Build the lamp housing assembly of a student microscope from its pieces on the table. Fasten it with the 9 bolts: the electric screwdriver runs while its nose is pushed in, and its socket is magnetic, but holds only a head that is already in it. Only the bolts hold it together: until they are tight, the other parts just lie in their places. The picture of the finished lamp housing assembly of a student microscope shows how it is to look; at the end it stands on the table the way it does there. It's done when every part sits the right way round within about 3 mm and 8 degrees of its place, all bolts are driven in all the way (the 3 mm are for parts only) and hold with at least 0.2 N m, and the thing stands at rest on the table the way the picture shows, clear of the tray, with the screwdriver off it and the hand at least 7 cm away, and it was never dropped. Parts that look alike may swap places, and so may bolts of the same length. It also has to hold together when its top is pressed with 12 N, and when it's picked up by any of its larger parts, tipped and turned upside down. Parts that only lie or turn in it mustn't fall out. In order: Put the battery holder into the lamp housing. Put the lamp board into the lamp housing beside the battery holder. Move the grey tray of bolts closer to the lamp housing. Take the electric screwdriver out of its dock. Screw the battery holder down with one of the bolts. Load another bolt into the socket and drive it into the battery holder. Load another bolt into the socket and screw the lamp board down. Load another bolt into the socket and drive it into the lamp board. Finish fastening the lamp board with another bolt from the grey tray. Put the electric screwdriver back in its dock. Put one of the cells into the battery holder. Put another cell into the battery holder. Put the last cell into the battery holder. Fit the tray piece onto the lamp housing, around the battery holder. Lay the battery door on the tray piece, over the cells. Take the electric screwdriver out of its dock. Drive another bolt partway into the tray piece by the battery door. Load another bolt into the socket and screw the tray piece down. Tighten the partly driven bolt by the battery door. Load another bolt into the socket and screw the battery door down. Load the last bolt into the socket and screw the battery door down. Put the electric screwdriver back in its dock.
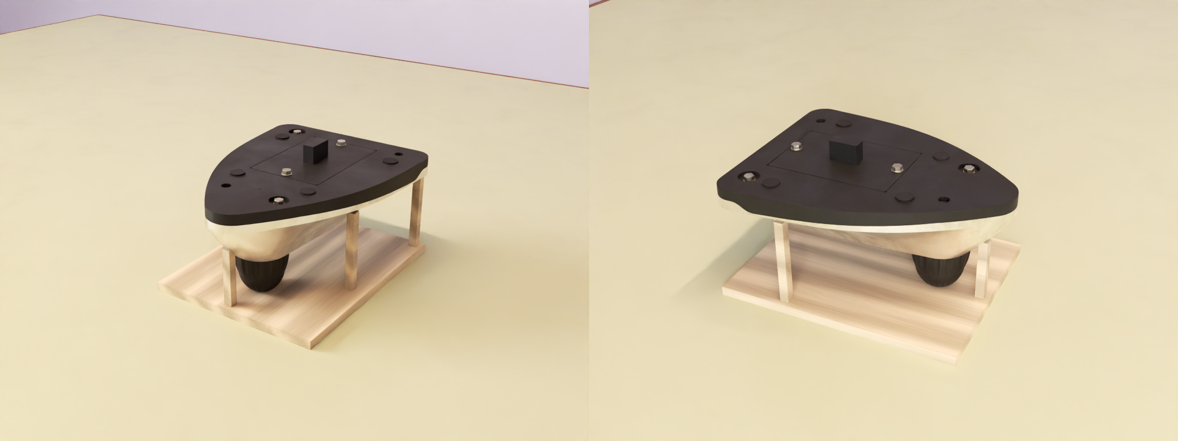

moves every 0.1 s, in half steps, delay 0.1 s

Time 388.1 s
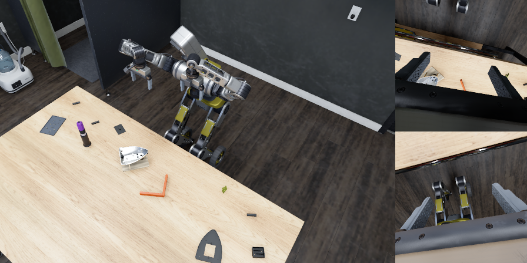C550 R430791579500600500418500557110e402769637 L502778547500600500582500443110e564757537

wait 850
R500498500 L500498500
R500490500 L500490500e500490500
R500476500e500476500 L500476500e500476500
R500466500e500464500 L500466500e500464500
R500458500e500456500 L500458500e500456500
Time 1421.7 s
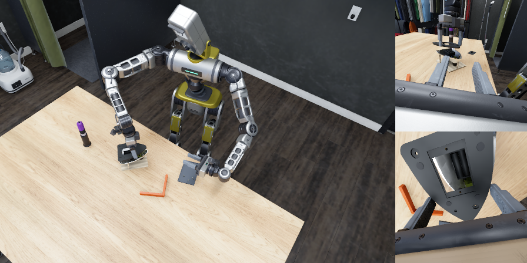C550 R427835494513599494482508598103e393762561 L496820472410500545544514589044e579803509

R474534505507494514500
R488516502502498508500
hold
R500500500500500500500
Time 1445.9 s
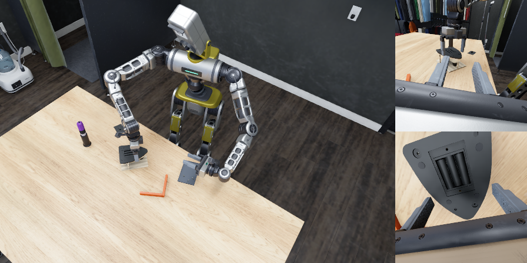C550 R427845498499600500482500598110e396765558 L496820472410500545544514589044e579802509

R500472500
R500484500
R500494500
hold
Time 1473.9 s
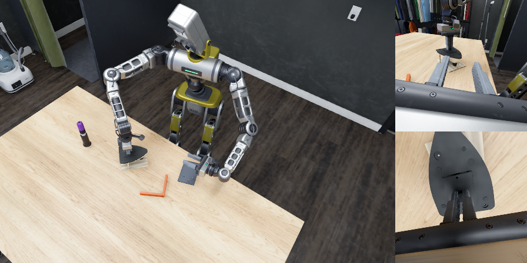C550 R416844495497600503523504403007e396762557 L496820472410500545544514589044e579802509

R502504500
R502502500e502494496
hold
R502500500
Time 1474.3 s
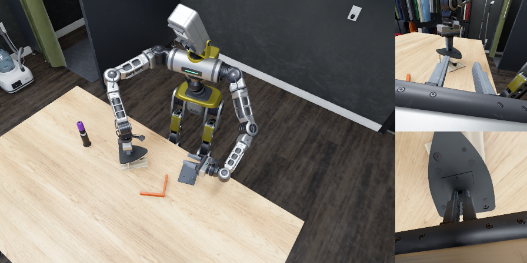C550 R416844495497600503523504403007e396762557 L496820472411500545544514589044e579802509

R500502500498500498500
R500504500496500496500
R500504500496500494500
hold
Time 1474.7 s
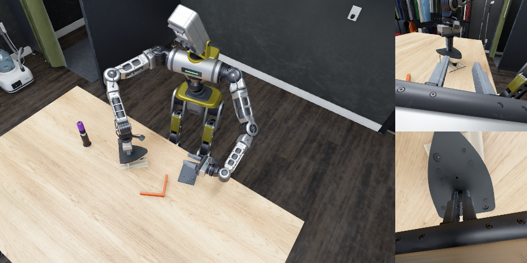C550 R417845495498600502523502403007e396762557 L496820472410500545544514589044e579802509

R500502500
hold
hold
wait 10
R500502500500500500507
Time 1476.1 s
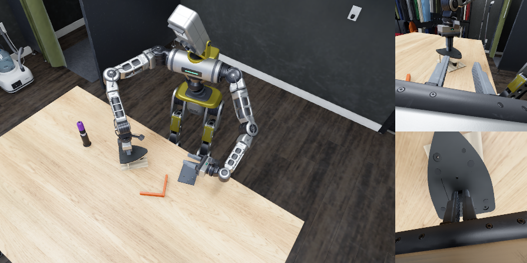C550 R417845495500600500523500403007e395762558 L496820472410500545544514589044e579802509

hold
hold
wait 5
R500498500
R500496500
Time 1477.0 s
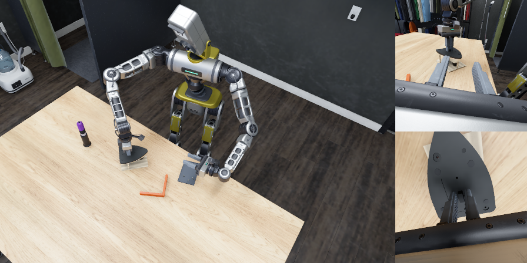C550 R417845495500600501523500403014e395762558 L496820472410500545544514589044e579802509

R500486500
R500470498
R500464498
R500470500
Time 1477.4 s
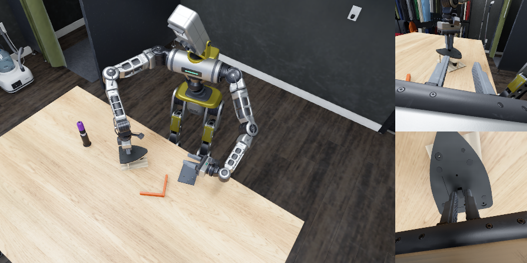C550 R417842495500600500523500403014e395761559 L496820472410500545544514589044e579802509

R500482502
hold
hold
R500500500
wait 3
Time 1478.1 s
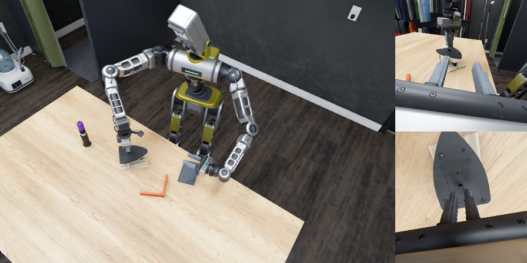C550 R417837495500600500523500403014e394759560 L496820472410500545544514589044e579802509

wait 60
R494492502500506500500
R484482507500514500505
R467468513500526500500
R451456520500540500507
